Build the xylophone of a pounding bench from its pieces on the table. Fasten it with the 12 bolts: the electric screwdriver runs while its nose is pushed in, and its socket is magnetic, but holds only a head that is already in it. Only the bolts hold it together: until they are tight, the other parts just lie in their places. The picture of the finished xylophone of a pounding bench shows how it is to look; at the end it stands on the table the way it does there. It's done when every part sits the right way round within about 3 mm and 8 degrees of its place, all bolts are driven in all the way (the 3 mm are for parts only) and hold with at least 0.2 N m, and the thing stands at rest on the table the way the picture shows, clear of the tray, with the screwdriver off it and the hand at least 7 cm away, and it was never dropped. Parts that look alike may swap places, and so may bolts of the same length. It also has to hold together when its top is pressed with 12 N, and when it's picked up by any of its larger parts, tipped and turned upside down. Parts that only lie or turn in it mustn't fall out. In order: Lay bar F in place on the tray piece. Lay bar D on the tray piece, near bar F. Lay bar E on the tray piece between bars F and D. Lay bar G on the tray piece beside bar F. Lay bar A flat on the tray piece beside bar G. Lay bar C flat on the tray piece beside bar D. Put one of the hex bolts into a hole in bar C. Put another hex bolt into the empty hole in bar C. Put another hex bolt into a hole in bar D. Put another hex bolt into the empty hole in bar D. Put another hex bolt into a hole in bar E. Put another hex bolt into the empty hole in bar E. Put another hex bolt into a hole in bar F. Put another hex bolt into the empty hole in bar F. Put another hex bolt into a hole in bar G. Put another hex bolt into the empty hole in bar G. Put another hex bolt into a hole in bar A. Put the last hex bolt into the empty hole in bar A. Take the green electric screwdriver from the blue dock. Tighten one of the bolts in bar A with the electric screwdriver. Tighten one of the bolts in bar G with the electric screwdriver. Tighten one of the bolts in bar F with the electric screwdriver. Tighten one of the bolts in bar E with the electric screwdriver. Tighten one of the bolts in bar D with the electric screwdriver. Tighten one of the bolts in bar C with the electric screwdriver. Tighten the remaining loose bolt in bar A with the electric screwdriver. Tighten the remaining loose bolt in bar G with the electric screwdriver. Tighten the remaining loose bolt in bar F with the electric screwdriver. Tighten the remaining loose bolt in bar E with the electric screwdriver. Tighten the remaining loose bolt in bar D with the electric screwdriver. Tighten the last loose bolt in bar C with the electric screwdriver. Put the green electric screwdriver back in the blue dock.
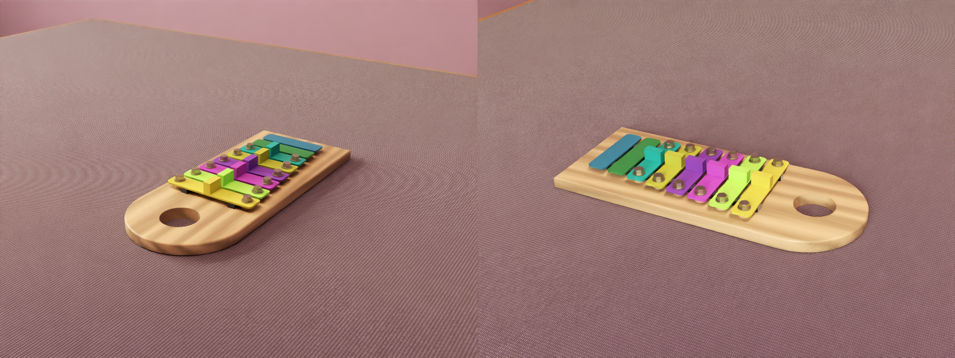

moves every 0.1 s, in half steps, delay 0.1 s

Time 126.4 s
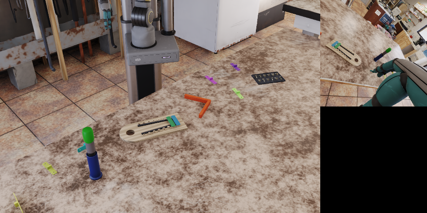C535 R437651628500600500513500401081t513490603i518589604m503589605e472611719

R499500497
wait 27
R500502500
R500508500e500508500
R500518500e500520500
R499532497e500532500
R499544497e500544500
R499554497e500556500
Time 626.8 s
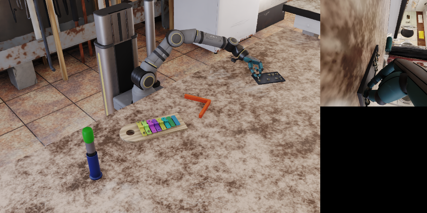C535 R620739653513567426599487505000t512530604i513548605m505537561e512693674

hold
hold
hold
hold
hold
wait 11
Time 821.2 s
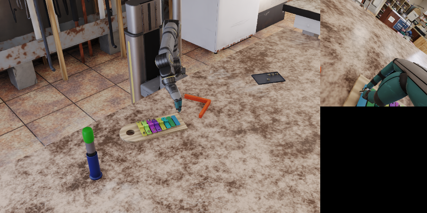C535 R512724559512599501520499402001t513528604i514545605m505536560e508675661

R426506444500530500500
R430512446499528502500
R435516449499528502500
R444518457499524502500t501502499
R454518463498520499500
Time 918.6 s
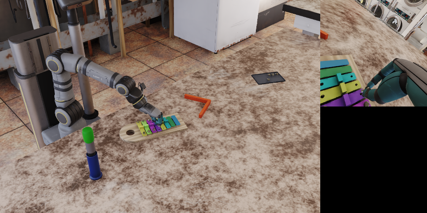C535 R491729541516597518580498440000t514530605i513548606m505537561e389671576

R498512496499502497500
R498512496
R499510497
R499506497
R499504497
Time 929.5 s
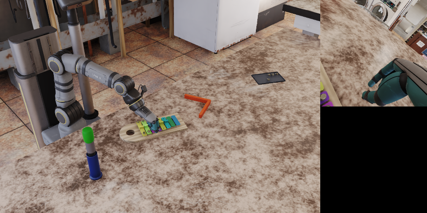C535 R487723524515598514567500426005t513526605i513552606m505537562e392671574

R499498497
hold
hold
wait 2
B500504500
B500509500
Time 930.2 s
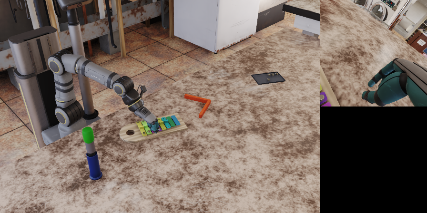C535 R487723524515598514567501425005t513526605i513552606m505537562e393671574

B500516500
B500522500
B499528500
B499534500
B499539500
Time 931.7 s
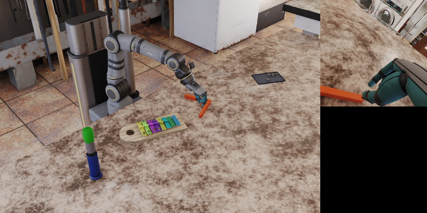C535 R544723575515598514566501425005t513526605i513552606m505537562e450671625

B499575500
B499575500
B499574500
B499573500
B499571500
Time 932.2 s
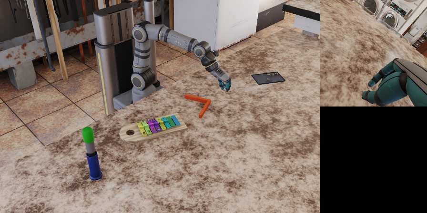C535 R571723600515598514566501425005t513526605i513552606m505537562e474671647

B499569500
B499567500
B499564500
B499561500
B499557500
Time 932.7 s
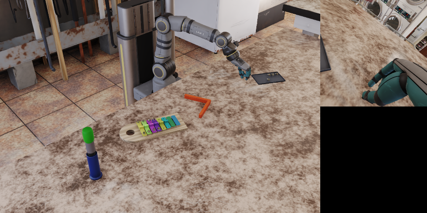C535 R598723624515598514566501425005t513526605i513552606m505537562e501671672

B499552500
B499547500
B500542499
B500537499
B500531500
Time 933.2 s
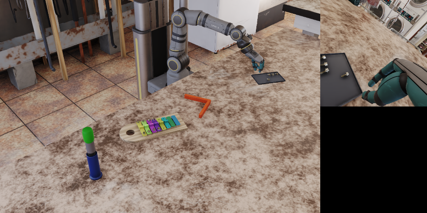C535 R619723642515598514566501425005t513526605i513552606m505537562e524671692

B499525500
B499519500
B500513500
B500507500
hold
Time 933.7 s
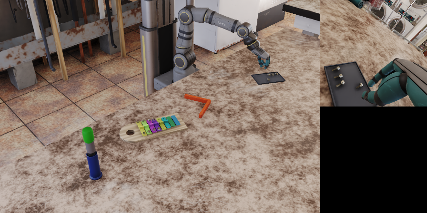C535 R625723648515598514566501425005t513526605i513552606m505537562e530671698

hold
hold
hold
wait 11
R498500496
R494500494
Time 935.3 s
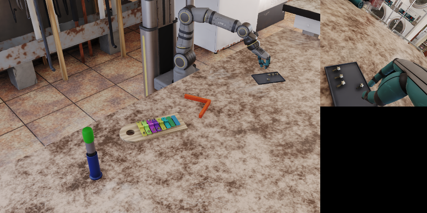C535 R625723648515598514566501425005t513526605i513552606m505537562e531671698

R491500492
R487500490
R487500490
R487500490500498500500
hold
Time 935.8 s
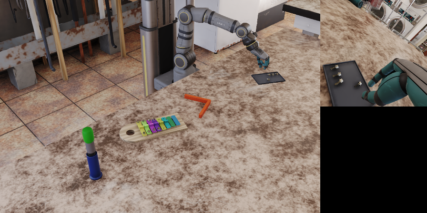C535 R624723647515598514566501425005t513526605i513552606m505537562e530671699

hold
R497500498
hold
hold
hold
hold
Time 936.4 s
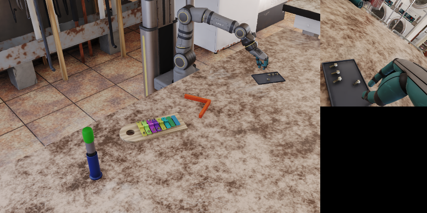C535 R622723647515598514567500426005t513526605i513552606m505537562e529671699

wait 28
R501500498500498500500
R502502497499492502500
R505502496495484504500
R507502497494476506500
R511502497490468508500
R512504496489462510500
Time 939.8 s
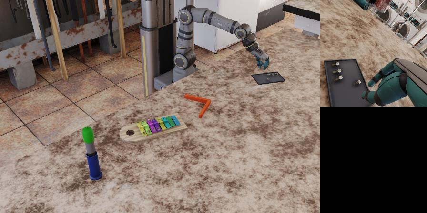C535 R623723646511599513575500434005t513526605i513552606m505537562e531671698

R512504496488458509500
R512504496486458508500
R512504496487456506500
R512506496487456506500
R512506496485456505500
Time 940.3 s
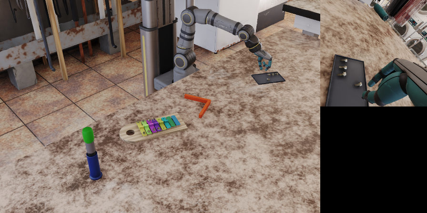C535 R625724645503600506590500456005t513526605i513552606m505537562e534672695

R512506496484456504500
R511504497484456504500
R511504497484456504500
R511504497485456502500
R512504496484458500500
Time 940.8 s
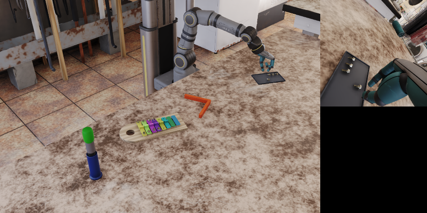C535 R628726644499600494599500489005t513526605i513552606m505537562e538673692

R510506494484458500500
R510506494484458500500
R509506496485460498500
R508506498488464497500
R505504499490472497500
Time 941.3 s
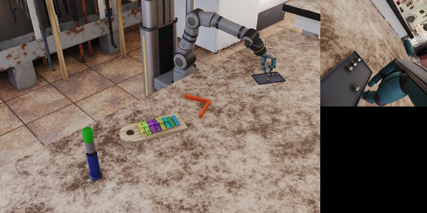C535 R630727643503599484599500516005t513526605i513552606m505537562e540673690

R504502498494480499500
R502500497496488500500
hold
hold
hold
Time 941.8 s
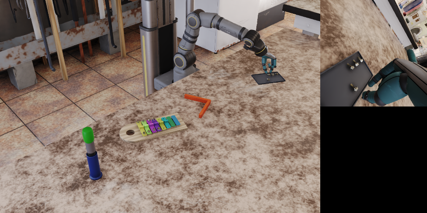C535 R631727643506598480596500527005t513526605i513552606m505537562e541674689

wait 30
R501502498
R504512498500500504500
R508524495498500508500
R513540494497500512500
R514550492496500514500
R511546493
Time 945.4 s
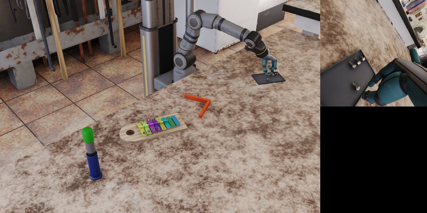C535 R632730643502598479596504527005t513526605i513552606m505537562e543675688

R508538495
R503526499499500502500
R500516500
hold
hold
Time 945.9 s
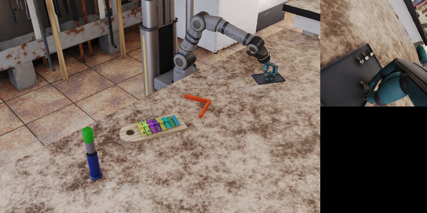C535 R633738642498598478596508527005t513526605i513551606m505537562e546676686

hold
hold
hold
Ri499500499
hold
hold
hold
hold
hold
Ri499501501
hold
hold
hold
hold
hold
hold
hold
hold
Ri499502500
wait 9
Ri499502500
hold
hold
R499500497502500492500
R499498497505500484500
R498498496505500484500
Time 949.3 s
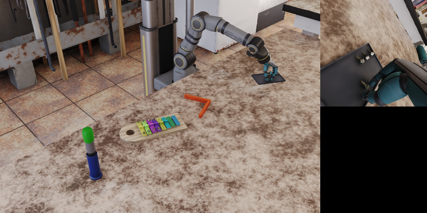C535 R633738642500598479596506527005t513526605i513552605m505537562e546676686

R498498499
R498500503i500499500
R498500508
hold
hold
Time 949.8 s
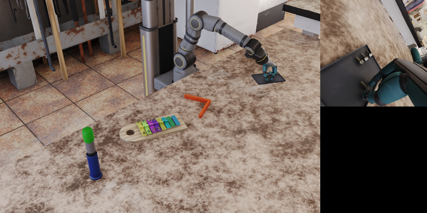C535 R633738642505598480596500527005t513526605i513552605m505537562e544675686

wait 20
R500500500
hold
Rt500502499
Rt500507499i501496500
Rt500506500
Ri500495500
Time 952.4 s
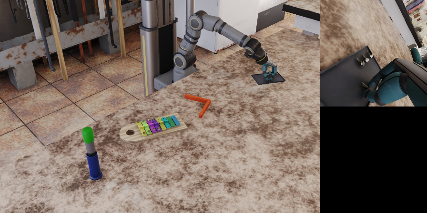C535 R633738643505598480596500527000t513530605i514550606m505537562e544675687

Rt500500499i500498499
Rm500500499
Ri500500499
Rt501501500m500500498
Rt501502500
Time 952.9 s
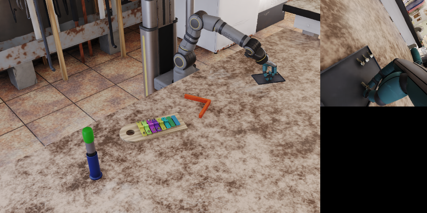C535 R633738643505598480596500527001t512530604i513549605m505537562e544675687

hold
hold
Rt500501500i500499500
hold
hold
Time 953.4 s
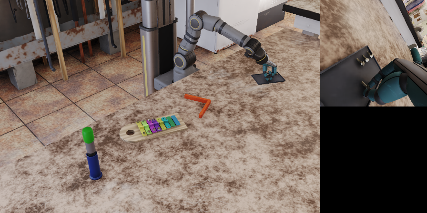C535 R633738643505598480596500527000t513530604i513549605m505537560e544675687

hold
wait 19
Rt499502499
hold
hold
Rt500501500
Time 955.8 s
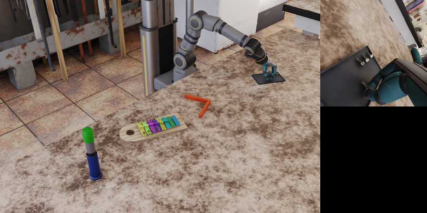C535 R633738643505598480596500527000t512531604i513549605m505537560e544675687

hold
hold
hold
hold
hold
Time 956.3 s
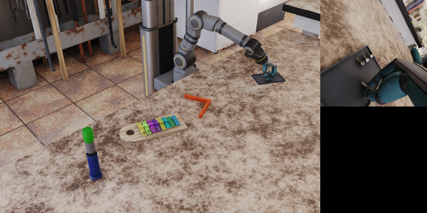C535 R633738643505598480596500527000t512531604i513549605m505537560e544675687

hold
R498500499500502500500
R498498499500506500500t501501500
R500498500499514497500
R500498500501524498500
R500500500500532500500
R500498500500538500500
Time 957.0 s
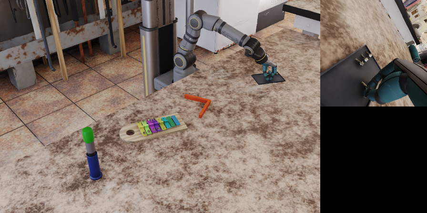C535 R633738643505598480598500521000t513530605i513549605m505537560e543675688

R501498498500540500500
R501498498500542500500
R501498498498536499500
R500498500498530499500
R498498499498520499500
